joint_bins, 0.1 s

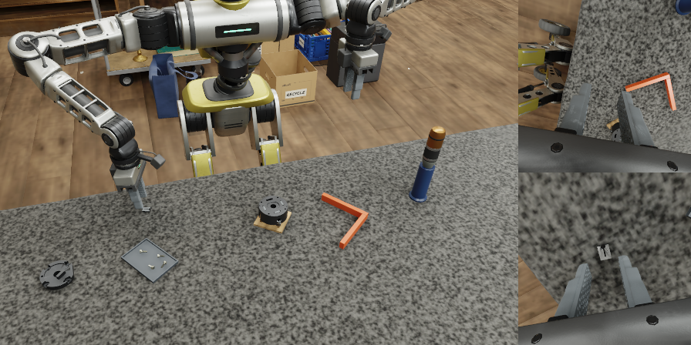R joints 96 76 -123 120 -100 62 150, 339 -315 41, 3 9 -100, 96 -27 0, 33. L joints 139 65 -120 129 -66 90 153, 315 251 268, 0 1 -100, 100 8 0, 31. Torso joints 377. Base. Camera 1242 -236 842, -74 20 -64, 25 97 1

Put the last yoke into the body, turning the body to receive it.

128 127 126 127 127 126 127 68 130 128 129 127 131 130 127 73 124 128 128 128
